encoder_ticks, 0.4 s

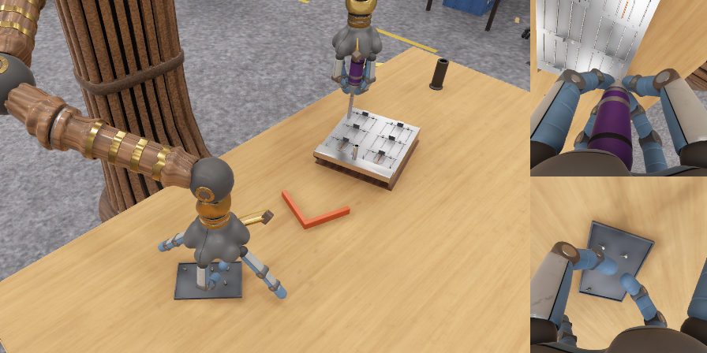R joints 44 72 -101 75 75 -75 102, 764 -320 794, -1 0 -100, 38 -93 0, 13, tips 0 -16 163, 145 0 158, 0 16 163, -146 0 158. L joints 61 65 -87 115 66 -101 131, 621 292 950, 5 1 -100, -15 -99 -2, 19, tips 0 20 177, 21 0 178, 1 -19 177, -17 0 178. Torso joints 365. Base. Camera 1260 -660 1630, -53 51 -68, 69 72 0
2554,2871,895,2898,2906,1197,3209,13,0,-16,163,145,0,158,0,16,163,-146,0,158,2743,2789,1063,3354,2795,895,3542,19,0,20,177,21,0,178,1,-19,177,-17,0,178,365,0,0,2048

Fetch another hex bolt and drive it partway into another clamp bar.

2554,2871,895,2898,2906,1197,3209,13,0,-16,163,146,0,158,0,17,163,-146,0,158,2739,2783,1059,3345,2786,901,3538,4,3,3,167,-12,2,154,3,5,161,0,-2,168,365,0,0,2048
